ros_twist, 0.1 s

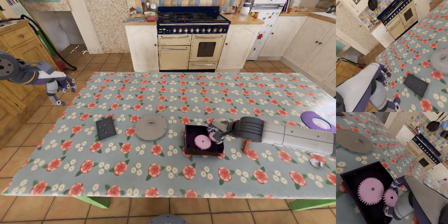R 472 -225 840, 0 0 -100, 96 27 0, 46, tips 15 18 124, 23 78 125, 6 80 125, -10 43 56, -22 42 51. L 516 387 1052, 0 0 -100, -100 1 0, 41, tips 15 -9 117, 15 -85 118, 6 -44 74, -10 -40 66, -21 -39 59. Base. Camera 130 0 1378, 69 0 -73, 0 -100 0

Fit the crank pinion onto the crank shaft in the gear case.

right_twist: {linear: {x: 0.010, y: -0.006, z: -0.016}, angular: {x: 0.03, y: 0.00, z: -0.11}}
right_gripper: {position: 0.031}
right_thumb: {thumb_x: 0.000, thumb_y: 0.000, thumb_z: 0.000}
right_index: {index_x: 0.000, index_y: 0.000, index_z: 0.000}
right_middle: {middle_x: 0.000, middle_y: 0.000, middle_z: 0.000}
right_ring: {ring_x: 0.000, ring_y: 0.000, ring_z: 0.000}
right_little: {little_x: 0.000, little_y: 0.000, little_z: 0.000}
left_twist: {linear: {x: 0.000, y: 0.000, z: 0.000}, angular: {x: 0.00, y: 0.00, z: 0.00}}
left_gripper: {position: 0.041}
left_thumb: {thumb_x: 0.000, thumb_y: 0.000, thumb_z: 0.000}
left_index: {index_x: 0.000, index_y: 0.000, index_z: 0.000}
left_middle: {middle_x: 0.000, middle_y: 0.000, middle_z: 0.000}
left_ring: {ring_x: 0.000, ring_y: 0.000, ring_z: 0.000}
left_little: {little_x: 0.000, little_y: 0.000, little_z: 0.000}
cmd_vel: {linear: {x: 0.000, y: 0.000}, angular: {z: 0.00}}
